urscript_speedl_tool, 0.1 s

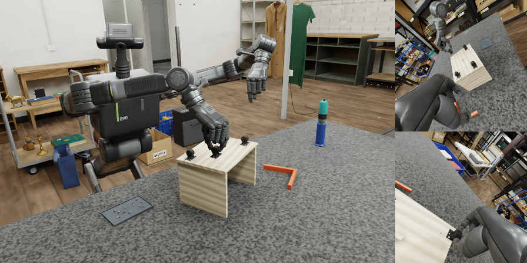R 38 365 829, -1 100 0, 84 1 -54, 8, tips 16 30 124, 16 61 125, 6 45 63, -10 43 56, -22 42 51. L 207 315 1187, 0 100 0, 43 0 90, 22, tips 15 -21 124, 15 -72 126, 7 -44 74, -10 -40 66, -22 -39 59. Base. Camera 600, -2 35 94, 100 4 0

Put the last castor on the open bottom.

speedl(in_tool([0.001, -0.002, 0.036, 0.00, 0.00, 0.00]), a=5) # right
rq_move(255) # right
set_thumb([0.000, 0.000, 0.000]) # right
set_index([0.000, 0.000, 0.000]) # right
set_middle([0.000, 0.000, 0.000]) # right
set_ring([0.000, 0.000, 0.000]) # right
set_little([0.000, 0.000, 0.000]) # right
speedl(in_tool([0.000, 0.000, 0.000, 0.00, 0.00, 0.00]), a=5) # left
rq_move(198) # left
set_thumb([0.000, 0.000, 0.000]) # left
set_index([0.000, 0.000, 0.000]) # left
set_middle([0.000, 0.000, 0.000]) # left
set_ring([0.000, 0.000, 0.000]) # left
set_little([0.000, 0.000, 0.000]) # left
set_base([0.000, 0.000, 0.00])
